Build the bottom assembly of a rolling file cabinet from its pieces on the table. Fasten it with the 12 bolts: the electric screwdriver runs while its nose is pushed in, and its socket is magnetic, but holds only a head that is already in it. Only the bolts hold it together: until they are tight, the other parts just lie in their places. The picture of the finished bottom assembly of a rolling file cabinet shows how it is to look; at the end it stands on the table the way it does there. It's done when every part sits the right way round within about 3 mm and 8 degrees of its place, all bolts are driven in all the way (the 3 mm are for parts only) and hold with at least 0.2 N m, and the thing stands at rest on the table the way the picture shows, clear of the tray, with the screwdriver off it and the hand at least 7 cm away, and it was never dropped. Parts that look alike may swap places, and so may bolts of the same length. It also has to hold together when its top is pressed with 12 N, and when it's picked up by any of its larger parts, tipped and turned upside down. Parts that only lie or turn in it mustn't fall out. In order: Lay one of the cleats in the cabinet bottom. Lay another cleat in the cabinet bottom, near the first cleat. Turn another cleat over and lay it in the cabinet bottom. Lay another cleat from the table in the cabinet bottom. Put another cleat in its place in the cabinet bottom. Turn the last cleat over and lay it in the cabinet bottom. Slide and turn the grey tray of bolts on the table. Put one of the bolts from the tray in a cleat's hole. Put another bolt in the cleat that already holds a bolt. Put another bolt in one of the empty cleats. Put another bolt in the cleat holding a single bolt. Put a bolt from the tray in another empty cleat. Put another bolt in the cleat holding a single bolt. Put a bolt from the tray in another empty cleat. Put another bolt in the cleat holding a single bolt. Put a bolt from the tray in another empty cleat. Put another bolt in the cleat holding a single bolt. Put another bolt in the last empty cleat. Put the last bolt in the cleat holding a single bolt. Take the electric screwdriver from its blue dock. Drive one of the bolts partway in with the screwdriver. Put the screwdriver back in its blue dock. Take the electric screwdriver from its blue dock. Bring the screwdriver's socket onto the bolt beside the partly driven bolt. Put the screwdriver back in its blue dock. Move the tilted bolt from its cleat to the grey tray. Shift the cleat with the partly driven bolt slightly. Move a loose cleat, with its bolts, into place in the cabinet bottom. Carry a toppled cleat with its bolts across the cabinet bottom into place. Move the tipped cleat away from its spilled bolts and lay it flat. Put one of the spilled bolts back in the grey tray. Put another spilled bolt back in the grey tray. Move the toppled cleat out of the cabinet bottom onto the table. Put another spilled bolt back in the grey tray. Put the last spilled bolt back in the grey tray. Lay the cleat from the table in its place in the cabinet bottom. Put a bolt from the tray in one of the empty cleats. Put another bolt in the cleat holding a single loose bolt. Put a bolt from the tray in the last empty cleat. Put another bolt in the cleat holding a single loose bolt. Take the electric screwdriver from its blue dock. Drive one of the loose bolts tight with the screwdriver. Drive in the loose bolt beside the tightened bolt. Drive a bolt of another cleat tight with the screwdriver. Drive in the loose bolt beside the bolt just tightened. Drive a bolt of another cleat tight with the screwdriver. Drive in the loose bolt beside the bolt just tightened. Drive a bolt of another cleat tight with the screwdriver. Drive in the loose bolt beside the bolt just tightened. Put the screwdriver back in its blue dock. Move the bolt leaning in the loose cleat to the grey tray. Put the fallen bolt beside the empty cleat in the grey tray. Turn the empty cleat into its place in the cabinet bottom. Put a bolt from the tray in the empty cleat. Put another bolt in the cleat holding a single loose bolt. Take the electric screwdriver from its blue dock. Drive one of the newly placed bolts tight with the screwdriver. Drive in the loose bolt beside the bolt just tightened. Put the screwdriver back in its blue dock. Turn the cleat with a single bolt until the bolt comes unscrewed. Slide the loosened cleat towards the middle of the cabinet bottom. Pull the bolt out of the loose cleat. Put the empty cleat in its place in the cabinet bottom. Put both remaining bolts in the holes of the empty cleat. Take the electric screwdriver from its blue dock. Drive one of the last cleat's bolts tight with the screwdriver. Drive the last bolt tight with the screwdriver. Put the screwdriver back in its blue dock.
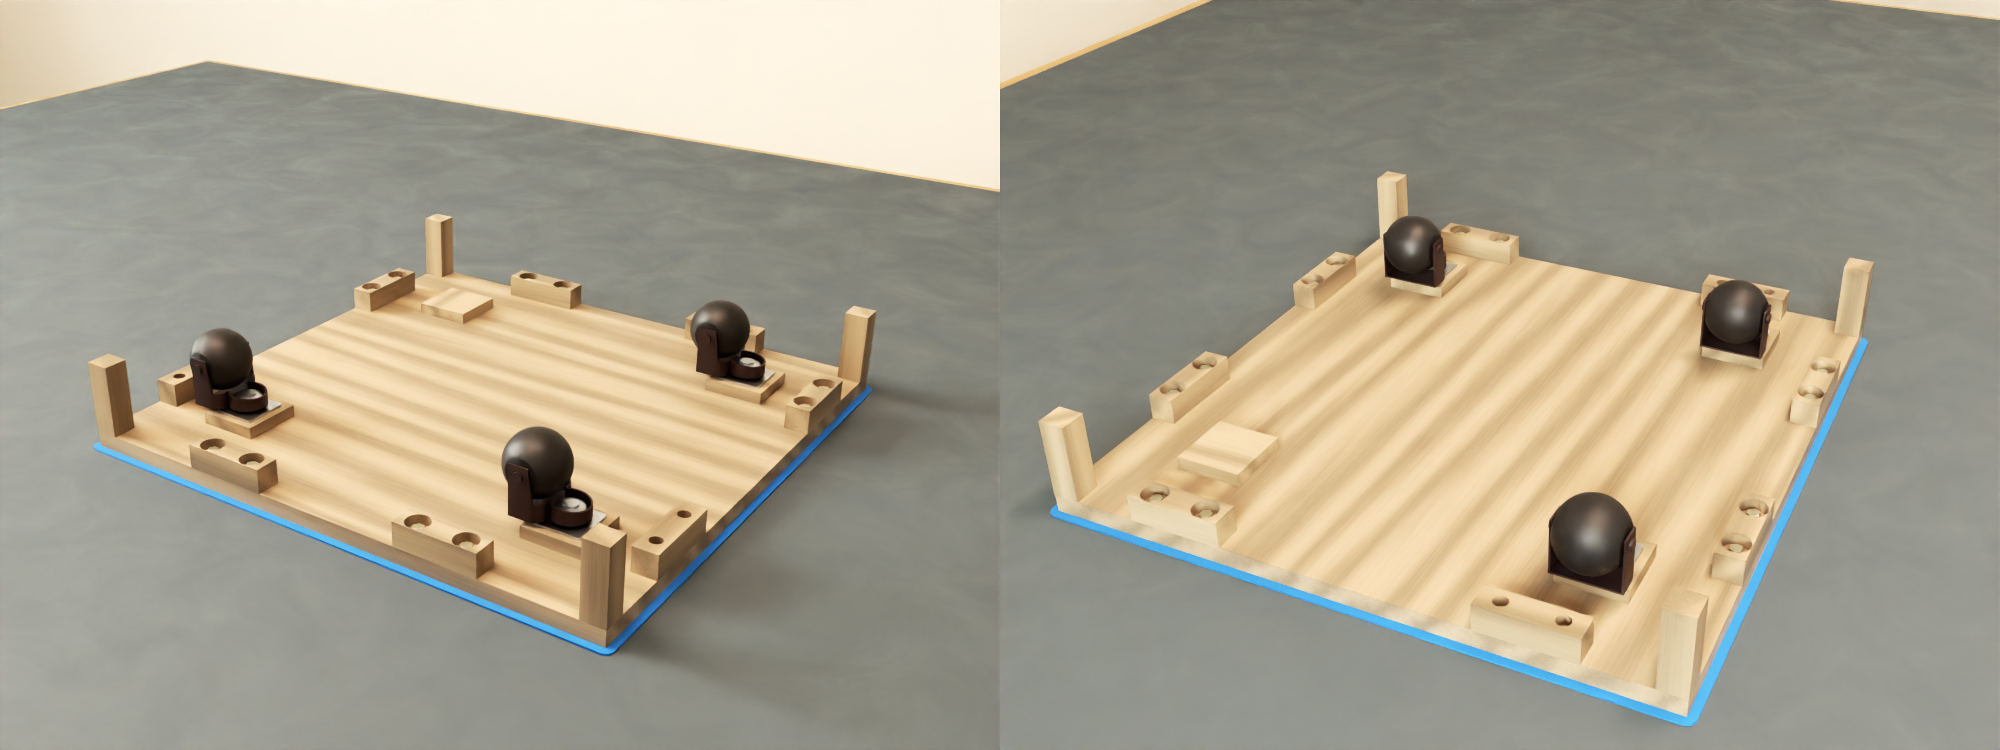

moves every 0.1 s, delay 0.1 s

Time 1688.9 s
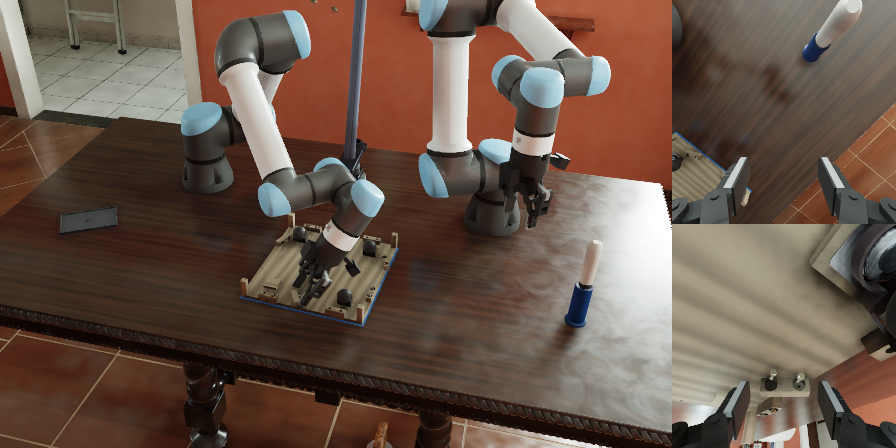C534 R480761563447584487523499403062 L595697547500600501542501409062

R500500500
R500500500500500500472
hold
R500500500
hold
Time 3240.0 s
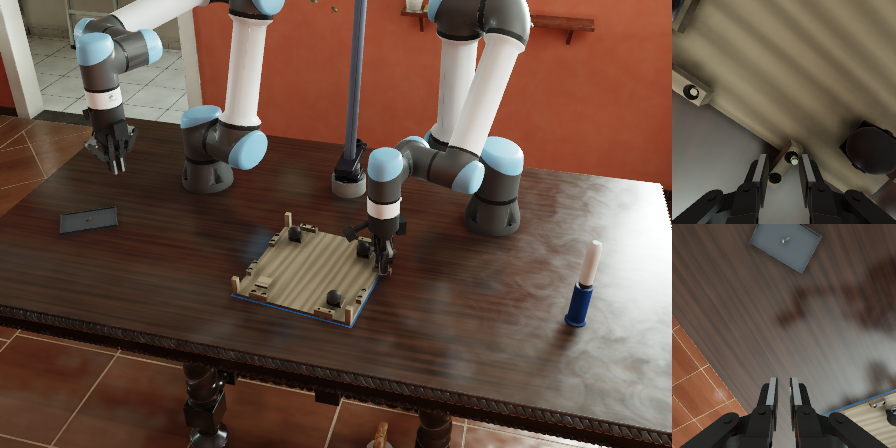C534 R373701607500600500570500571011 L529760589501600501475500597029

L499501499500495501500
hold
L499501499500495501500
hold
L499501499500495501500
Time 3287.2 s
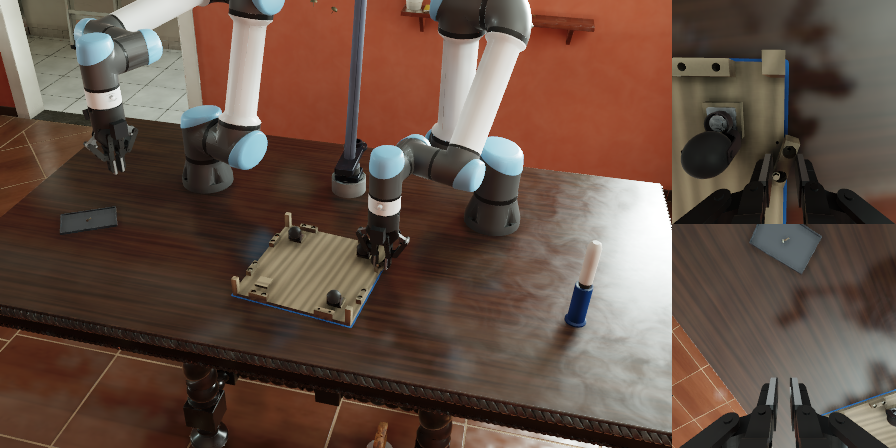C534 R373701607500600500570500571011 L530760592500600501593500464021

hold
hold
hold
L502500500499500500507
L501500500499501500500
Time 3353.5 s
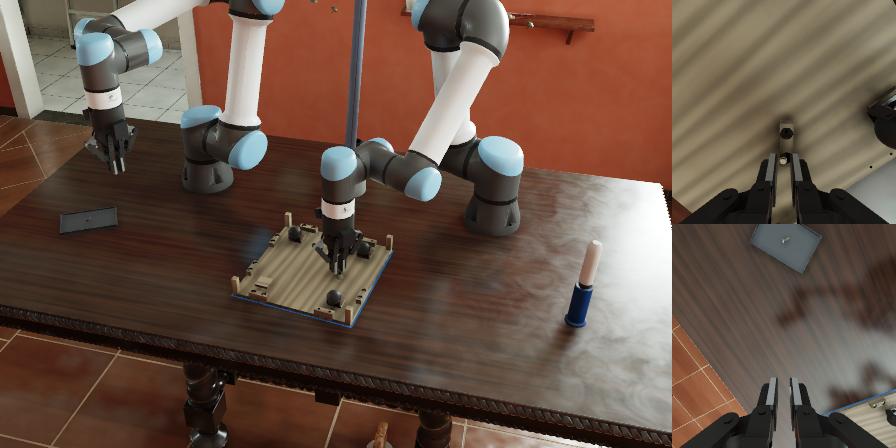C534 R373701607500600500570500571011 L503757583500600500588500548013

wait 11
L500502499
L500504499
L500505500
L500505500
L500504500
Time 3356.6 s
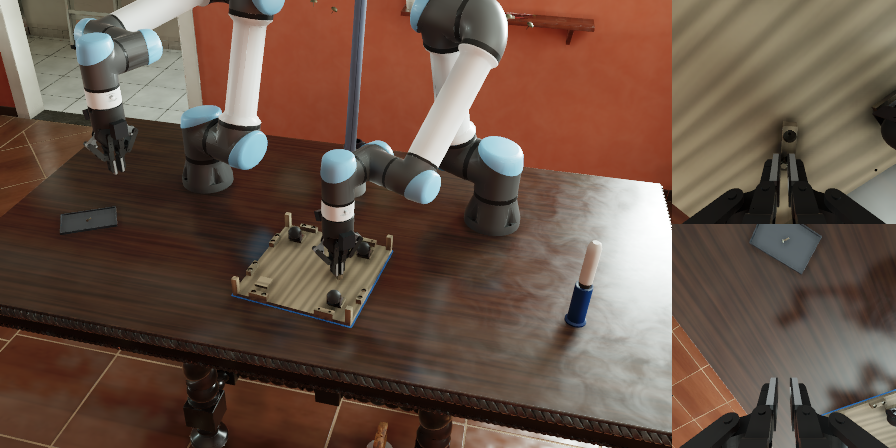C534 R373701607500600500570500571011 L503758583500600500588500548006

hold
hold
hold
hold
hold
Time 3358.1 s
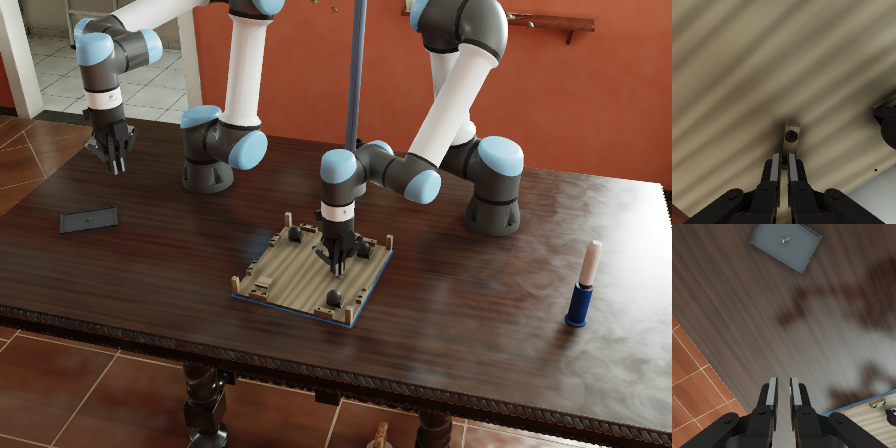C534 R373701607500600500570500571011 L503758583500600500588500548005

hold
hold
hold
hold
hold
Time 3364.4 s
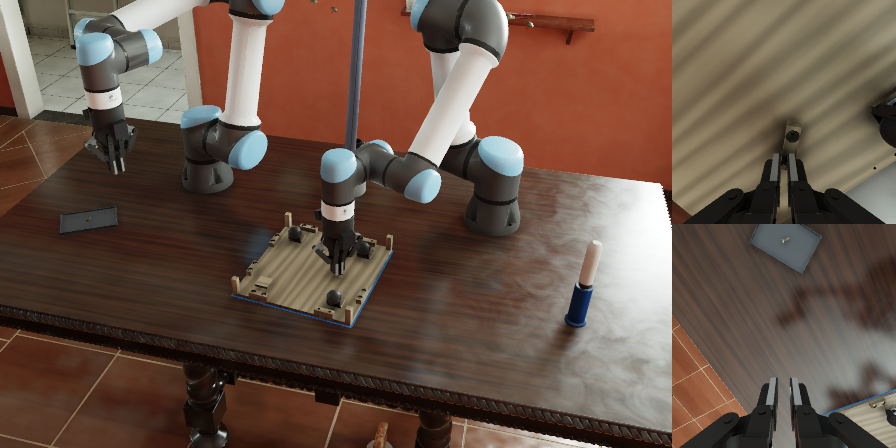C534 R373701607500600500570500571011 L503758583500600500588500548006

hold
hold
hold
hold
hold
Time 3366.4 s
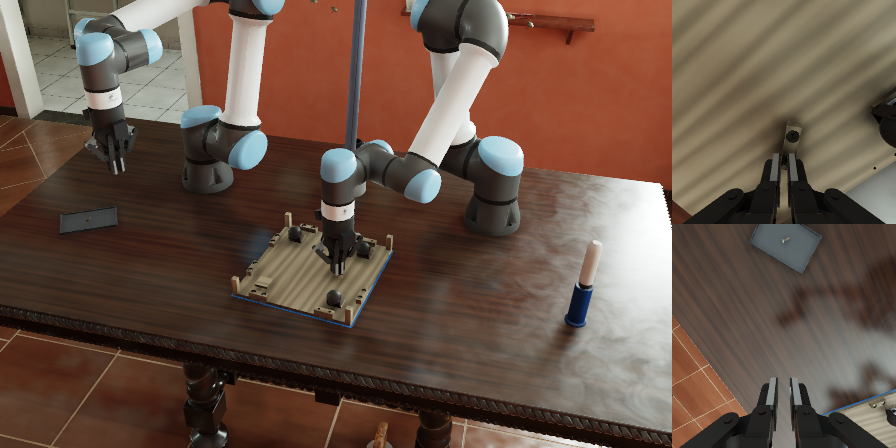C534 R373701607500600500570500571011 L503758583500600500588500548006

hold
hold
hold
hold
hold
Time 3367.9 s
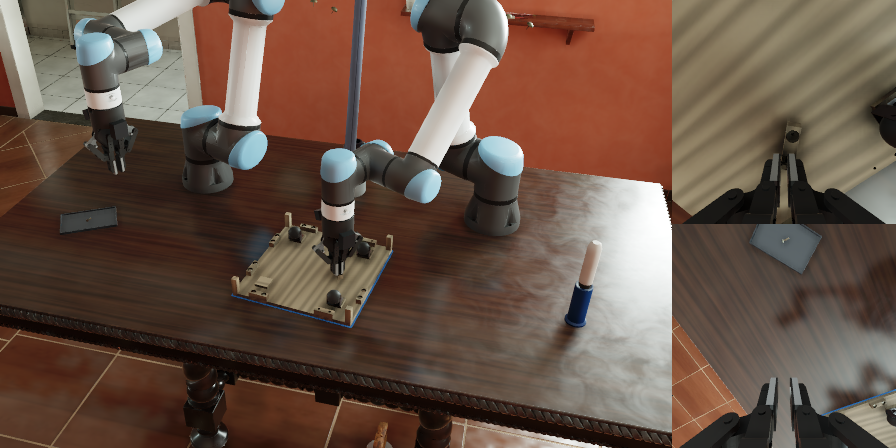C534 R373701607500600500570500571011 L503758583500600500588500548006

hold
hold
hold
hold
hold
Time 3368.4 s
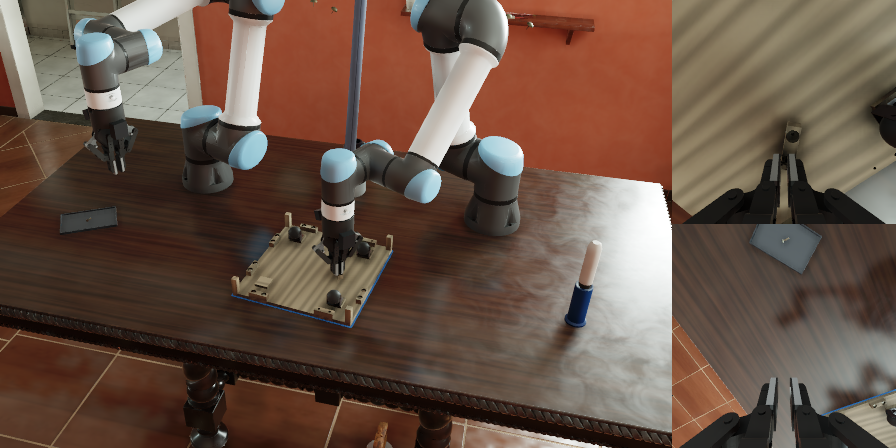C534 R373701607500600500570500571011 L503758583500600500588500548006

hold
hold
hold
hold
hold
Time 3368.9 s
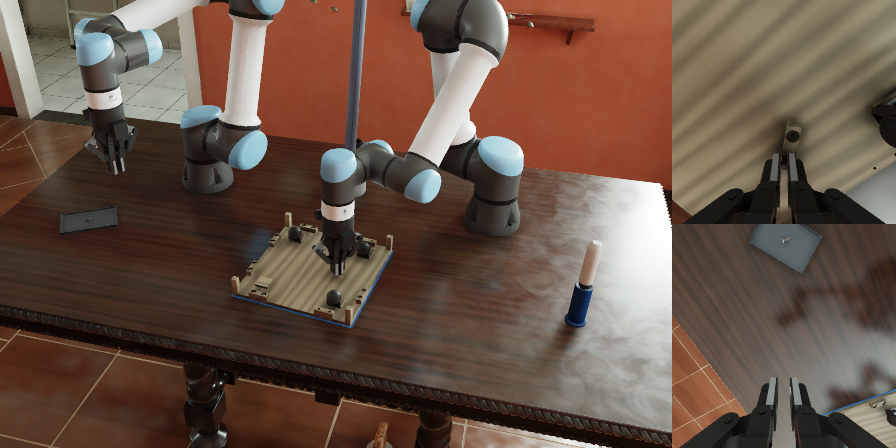C534 R373701607500600500570500571011 L503758583500600500588500548006

hold
hold
hold
hold
hold
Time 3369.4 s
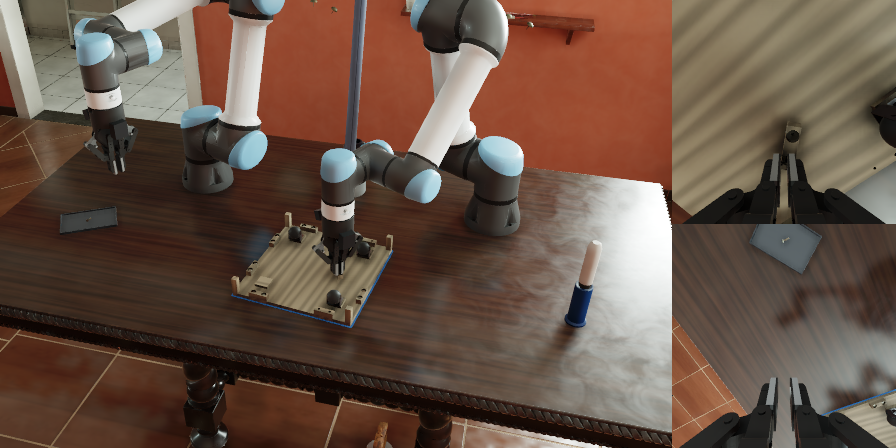C534 R373701607500600500570500571011 L503758583500600500588500548006

hold
hold
hold
hold
hold
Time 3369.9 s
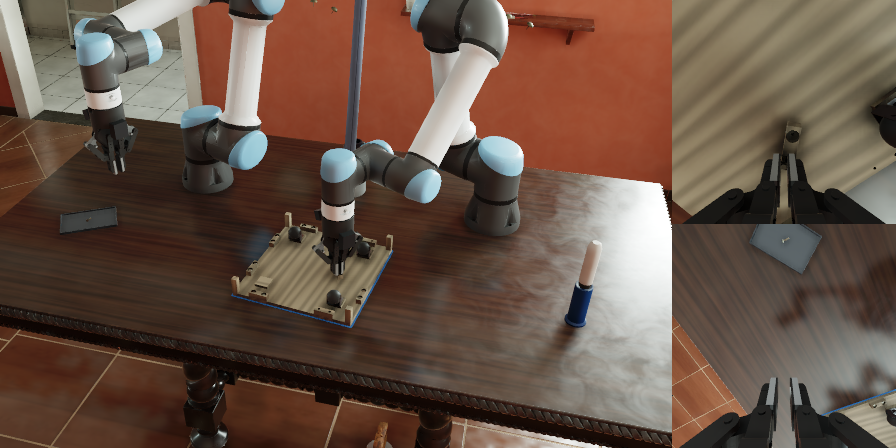C534 R373701607500600500570500571011 L503758583500600500588500548006

hold
hold
hold
hold
hold
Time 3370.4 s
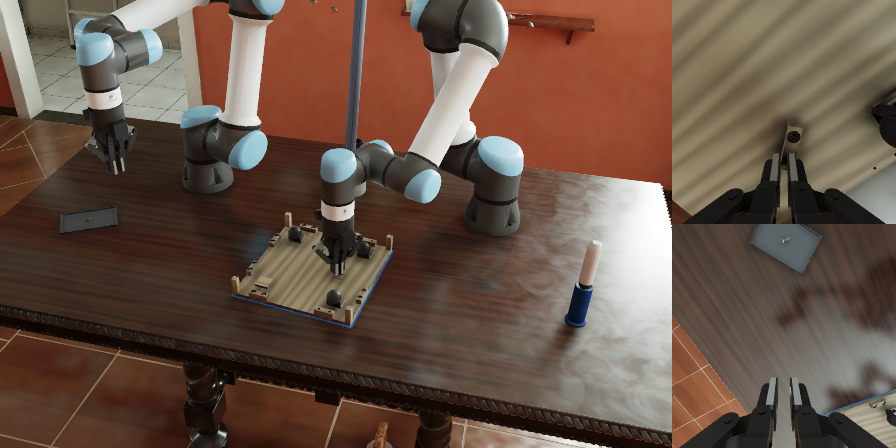C534 R373701607500600500570500571011 L503758583500600500588500548006

hold
hold
hold
hold
hold
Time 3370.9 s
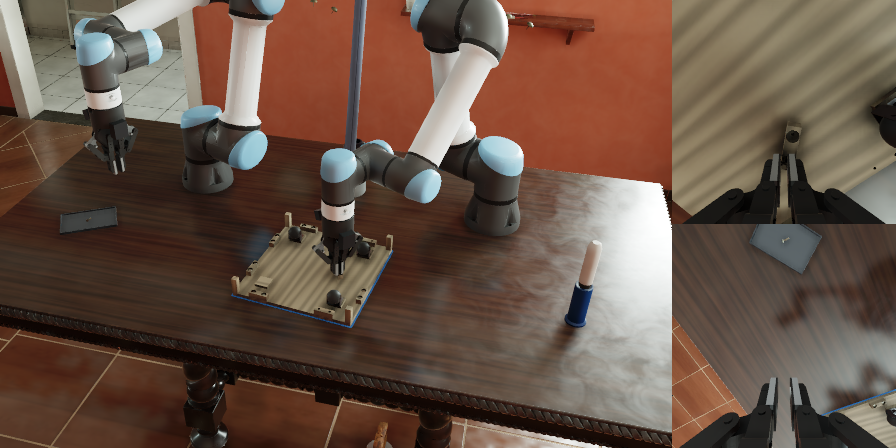C534 R373701607500600500570500571011 L503758583500600500588500548006

hold
hold
hold
hold
hold
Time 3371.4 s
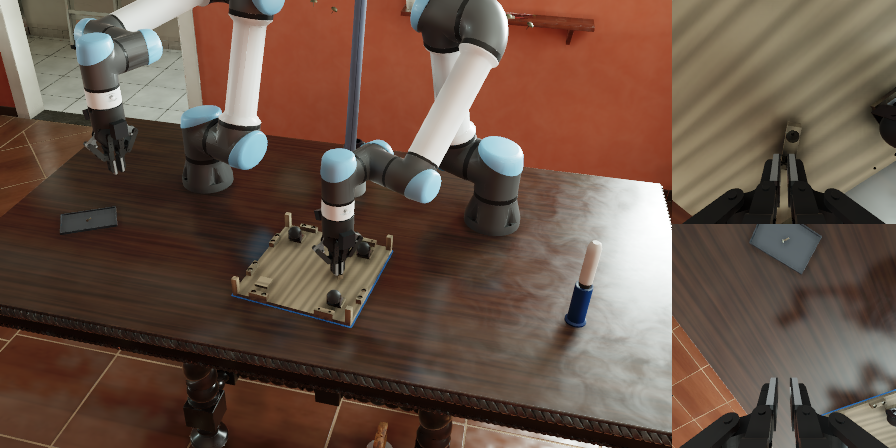C534 R373701607500600500570500571011 L503758583500600500588500548006

hold
hold
hold
hold
hold
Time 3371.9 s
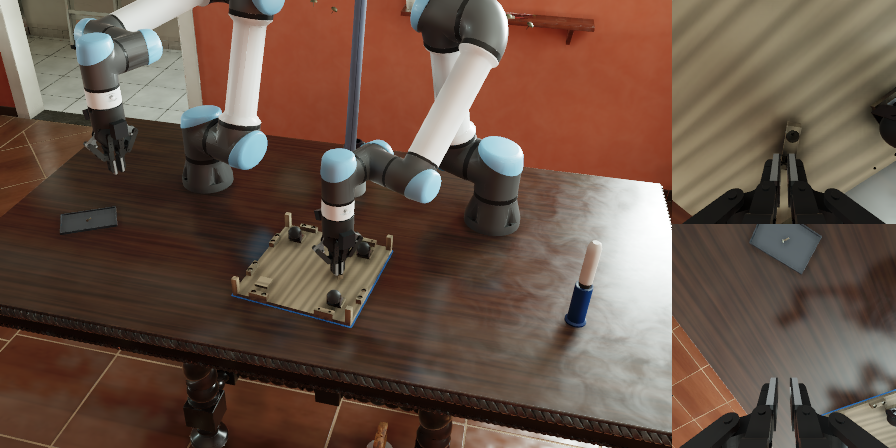C534 R373701607500600500570500571011 L503758583500600500588500548006

hold
hold
hold
hold
hold
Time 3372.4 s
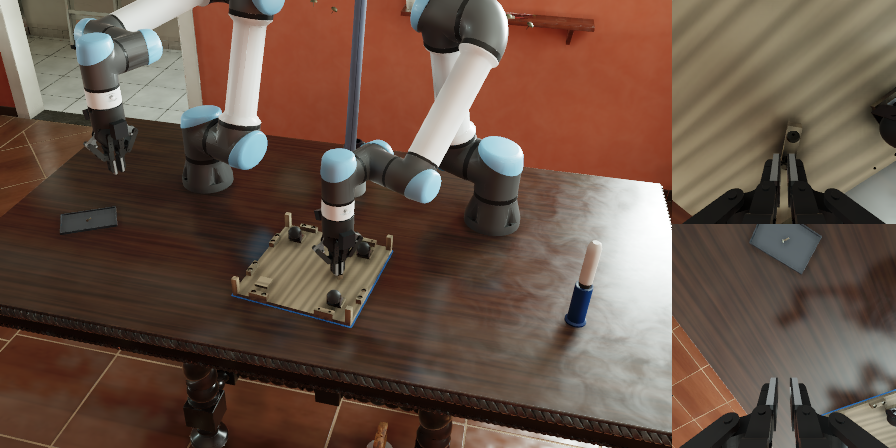C534 R373701607500600500570500571011 L503758583500600500588500548006

hold
hold
hold
hold
hold
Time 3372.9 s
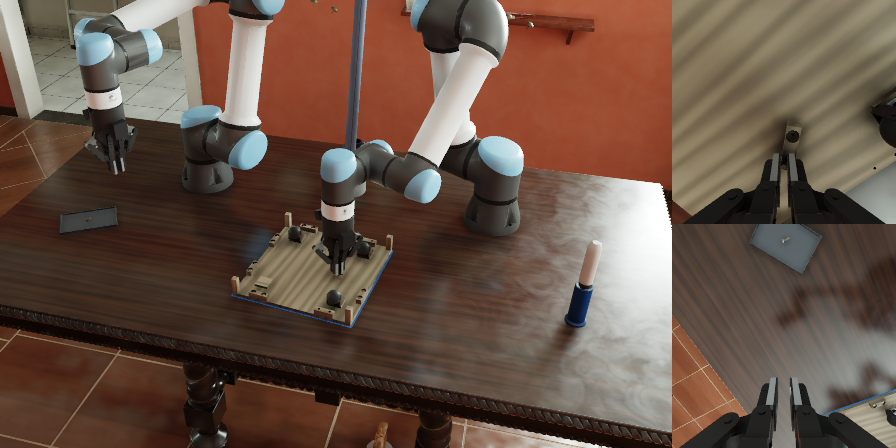C534 R373701607500600500570500571011 L503758583500600500588500548006

hold
hold
hold
hold
hold
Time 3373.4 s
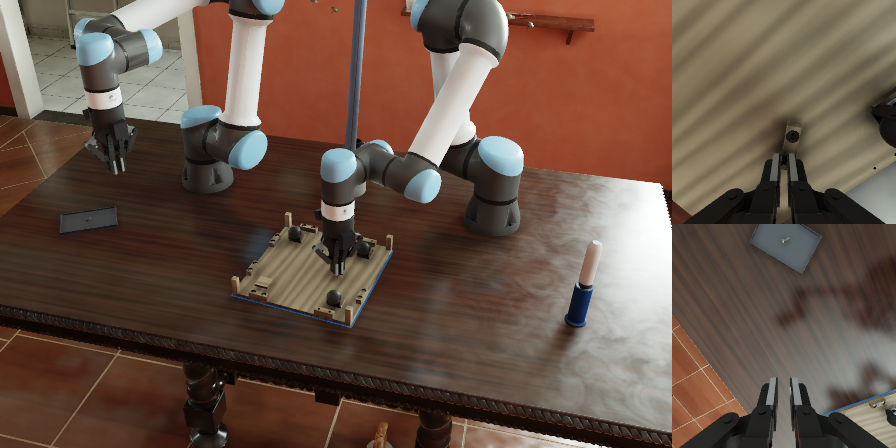C534 R373701607500600500570500571011 L503758583500600500588500548006

hold
hold
hold
hold
hold
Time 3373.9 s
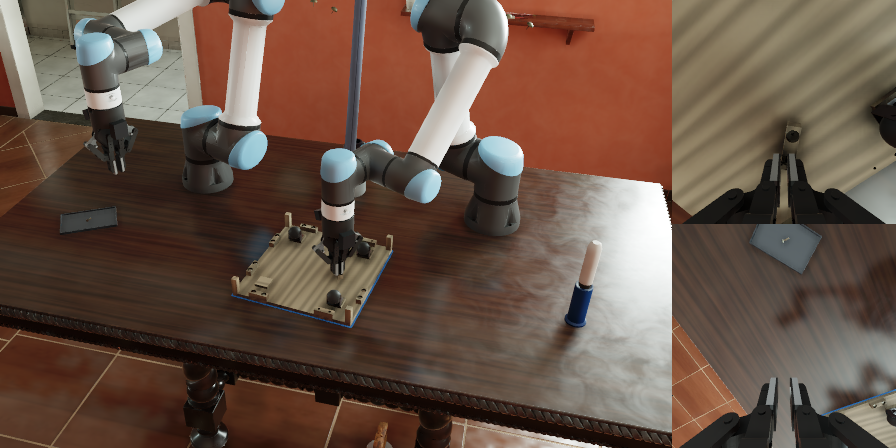C534 R373701607500600500570500571011 L503758583500600500588500548006

hold
hold
hold
hold
hold
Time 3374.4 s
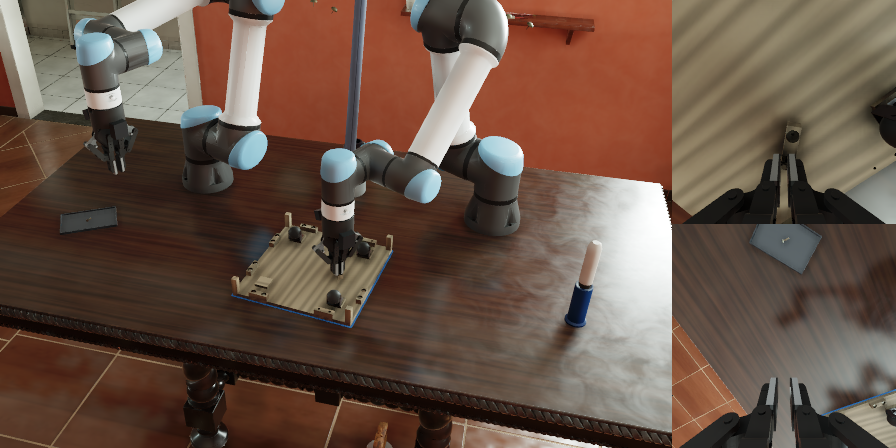C534 R373701607500600500570500571011 L503758583500600500588500548006

hold
hold
hold
hold
hold
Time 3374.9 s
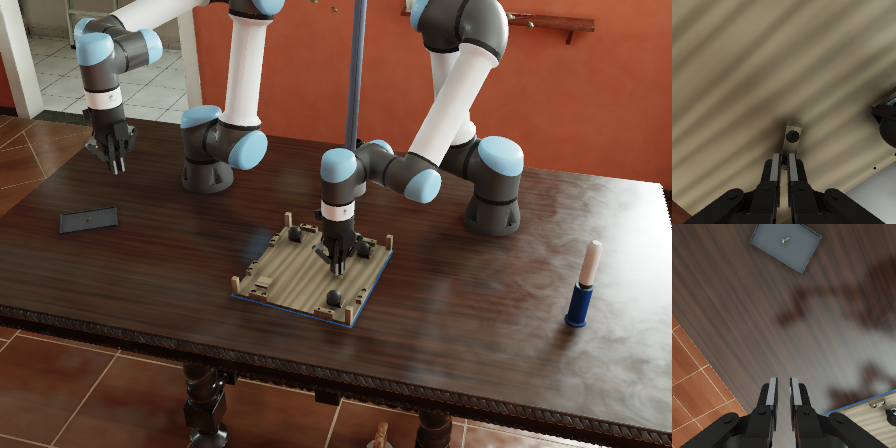C534 R373701607500600500570500571011 L503758583500600500588500548006

hold
hold
hold
hold
hold
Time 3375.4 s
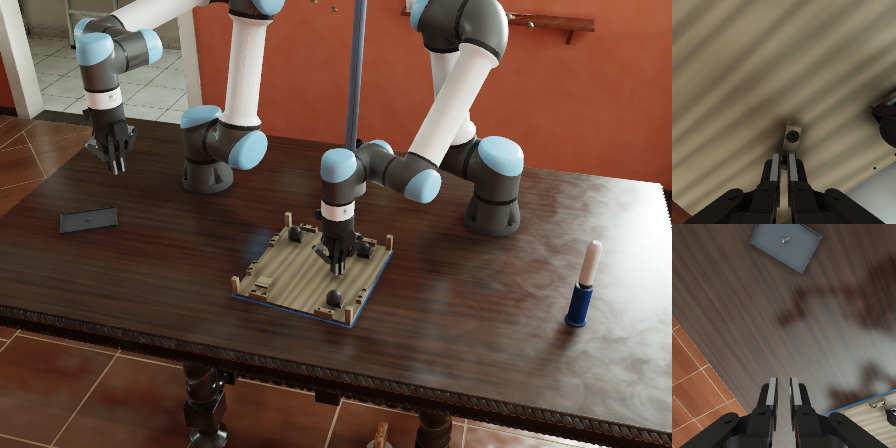C534 R373701607500600500570500571011 L503758583500600500588500548006

hold
hold
hold
hold
hold
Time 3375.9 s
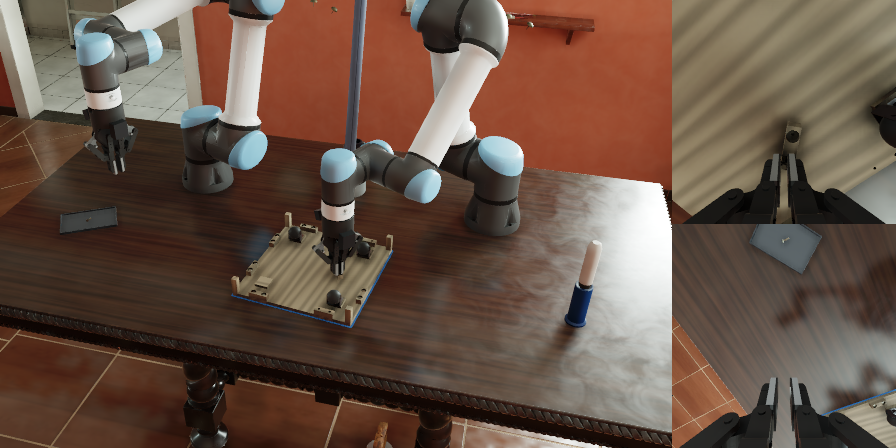C534 R373701607500600500570500571011 L503758583500600500588500548006

hold
hold
hold
hold
hold
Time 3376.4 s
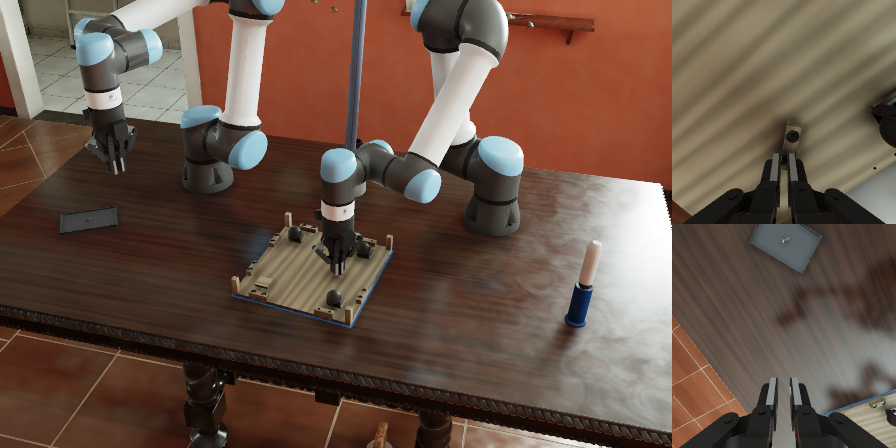C534 R373701607500600500570500571011 L503758583500600500588500548006

hold
hold
hold
hold
hold
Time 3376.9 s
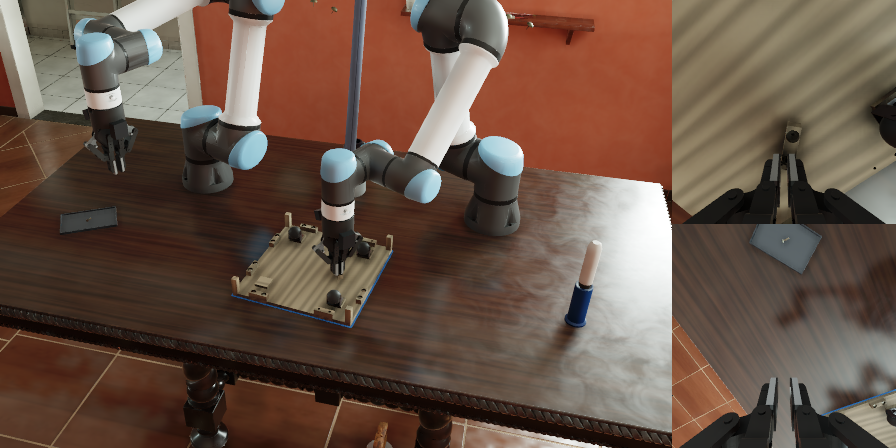C534 R373701607500600500570500571011 L503758583500600500588500548006

hold
hold
hold
hold
hold
hold
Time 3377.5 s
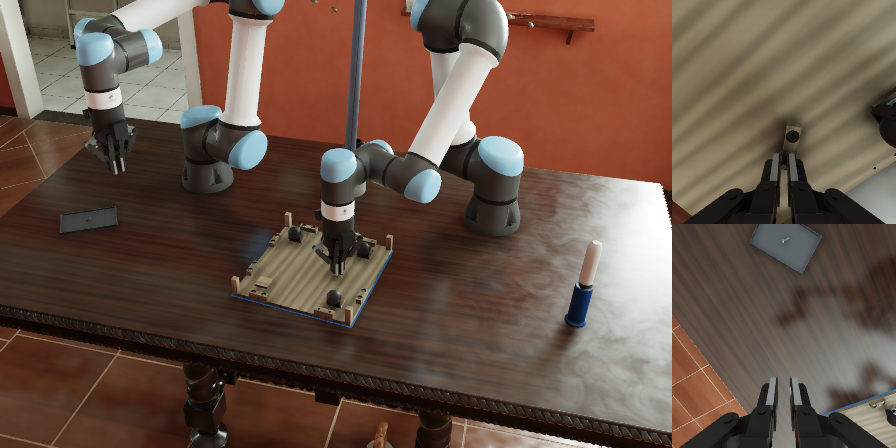C534 R373701607500600500570500571011 L503758583500600500588500548006

hold
hold
hold
hold
hold
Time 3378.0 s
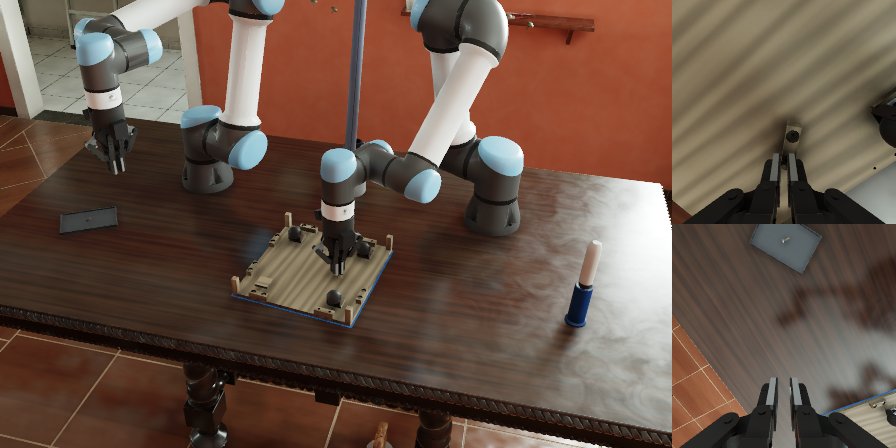C534 R373701607500600500570500571011 L503758583500600500588500548006

hold
hold
hold
hold
hold
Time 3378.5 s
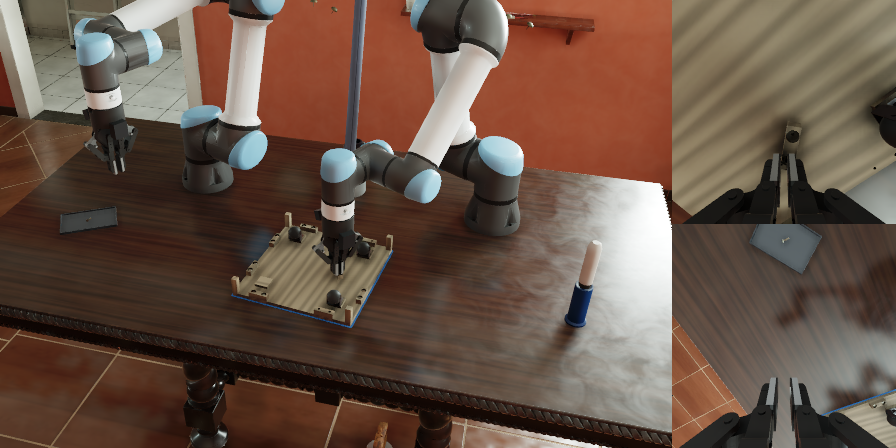C534 R373701607500600500570500571011 L503758583500600500588500548006

hold
hold
hold
hold
hold
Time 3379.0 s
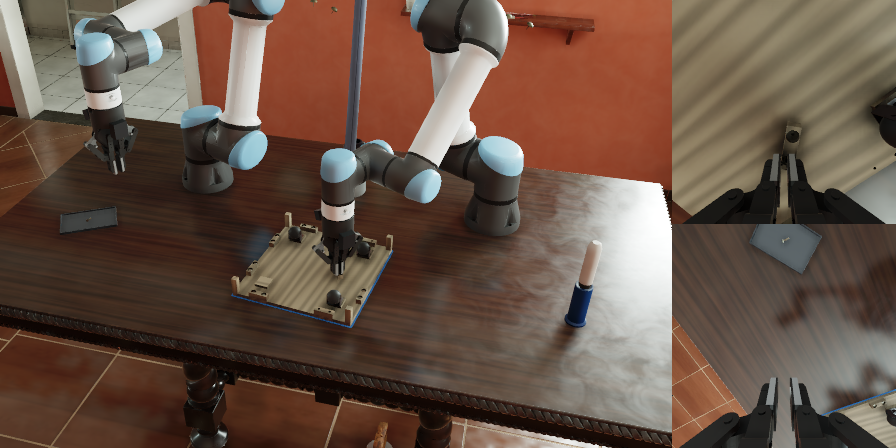C534 R373701607500600500570500571011 L503758583500600500588500548006

hold
hold
hold
hold
hold
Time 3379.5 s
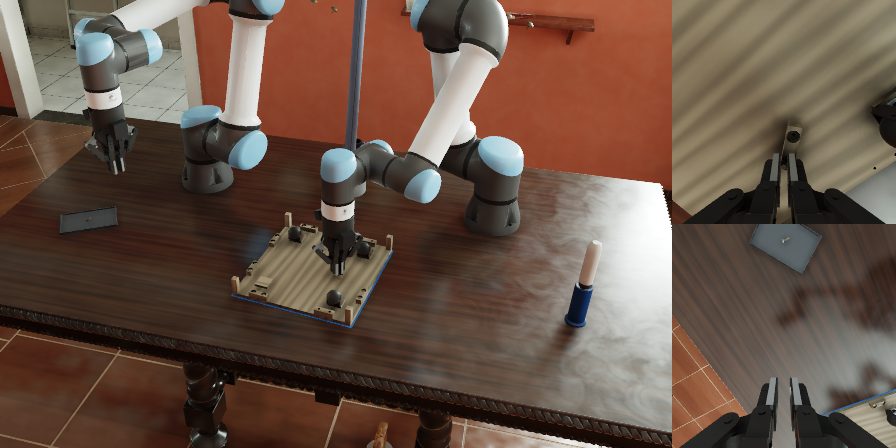C534 R373701607500600500570500571011 L503758583500600500588500548006

hold
hold
hold
hold
hold
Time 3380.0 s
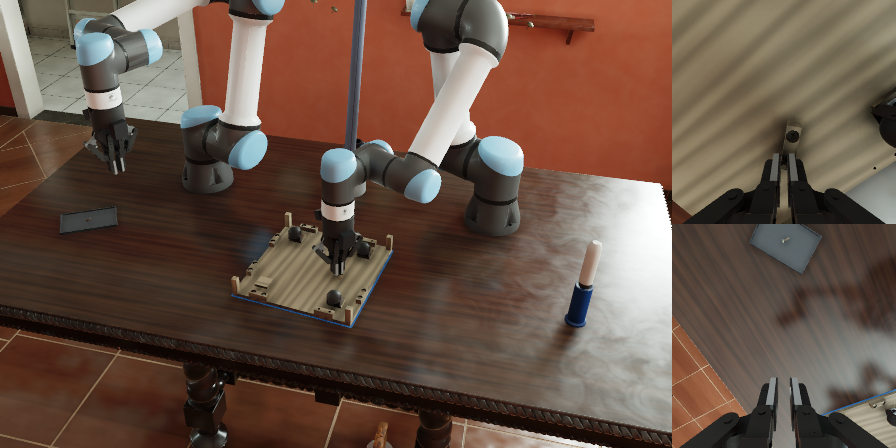C534 R373701607500600500570500571011 L503758583500600500588500548006

hold
hold
hold
hold
hold
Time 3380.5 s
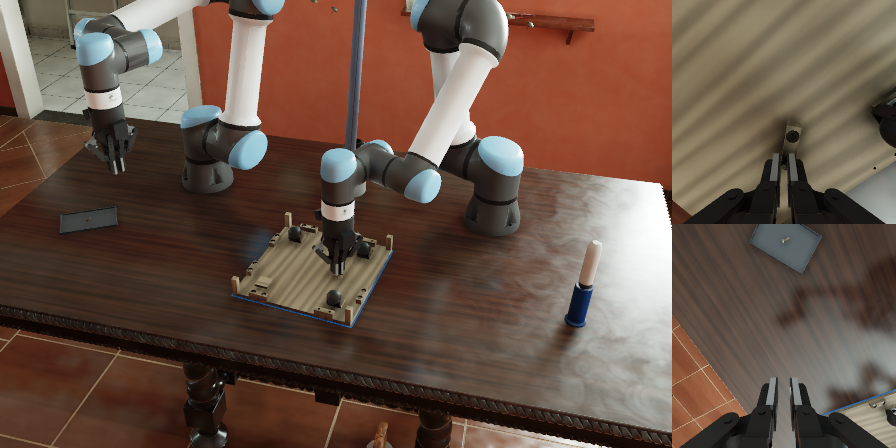C534 R373701607500600500570500571011 L503758583500600500588500548006

hold
hold
hold
hold
hold
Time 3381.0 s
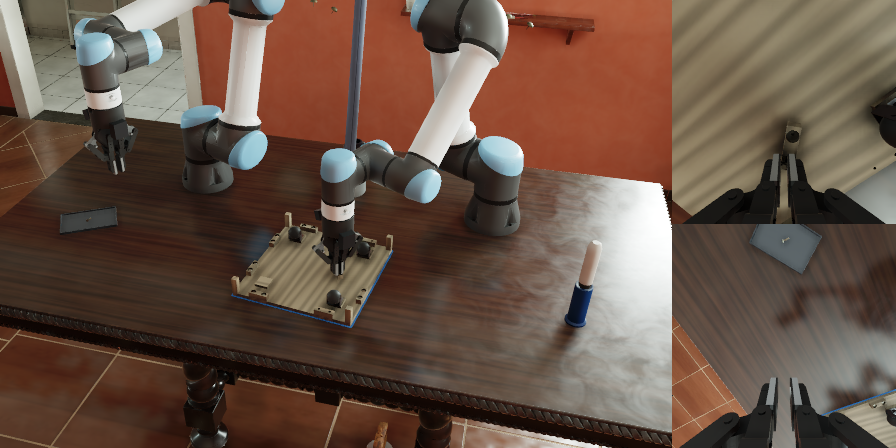C534 R373701607500600500570500571011 L503758583500600500588500548006

hold
hold
hold
hold
hold
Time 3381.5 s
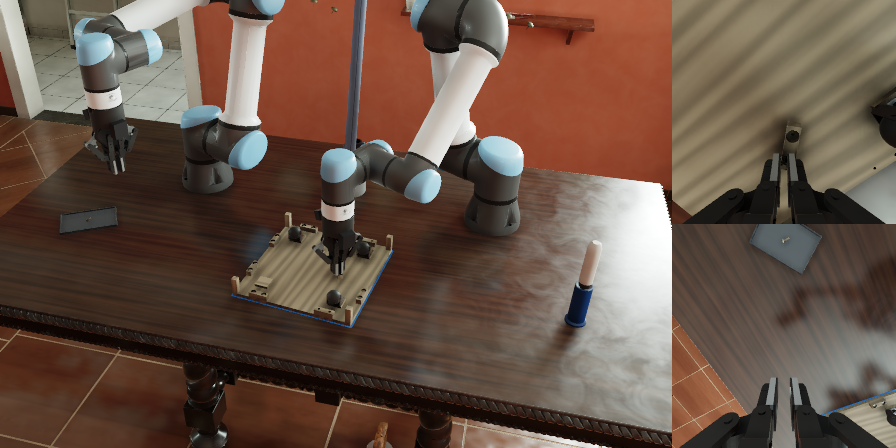C534 R373701607500600500570500571011 L503758583500600500588500548006

hold
hold
hold
hold
hold
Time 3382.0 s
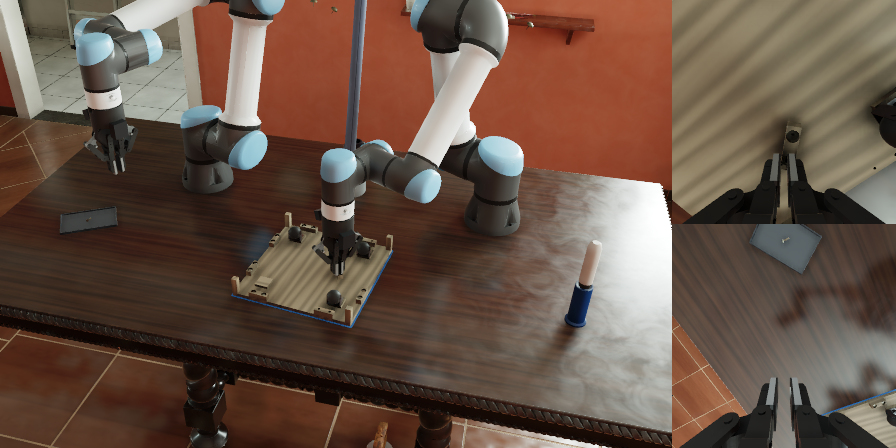C534 R373701607500600500570500571011 L503758583500600500588500548006

hold
hold
hold
hold
hold
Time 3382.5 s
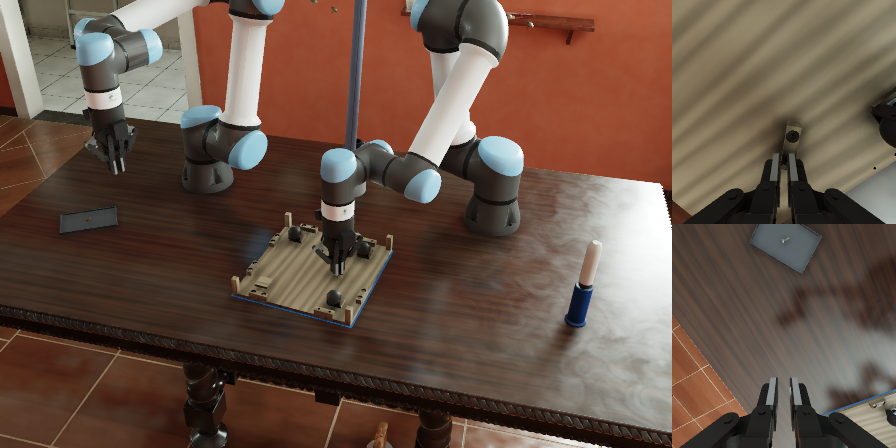C534 R373701607500600500570500571011 L503758583500600500588500548006

hold
hold
hold
hold
hold
